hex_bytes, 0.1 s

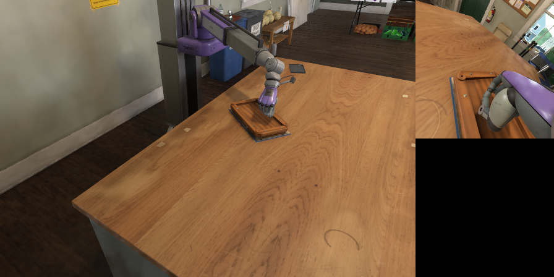R 277 652 1084, 9 99 -4, -45 0 -89, 0, tips 18 44 102, 20 54 103, 7 32 70, -8 29 64, -17 31 56. Base. Camera 698, -1 58 82, 100 2 0

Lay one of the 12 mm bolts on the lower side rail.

7FD8168457FB80B819FFF800800800800800800800800800800800800800800800800800800
